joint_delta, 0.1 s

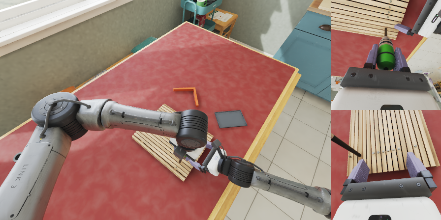R joints 33 60 -74 126 14 -25 -141, 404 -150 48, 54 66 -53, 78 -63 0, 94. L joints 83 8 -90 110 84 -92 63, 374 -66 186, -1 1 -100, -63 -77 0, 37. Torso joints 382. Base. Head 0 58. Camera 230 0 677, 54 0 -84, 0 -100 0

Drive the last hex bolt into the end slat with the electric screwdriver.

R500500499500501498500500 L497501496503492504502490 B500500500 E499500
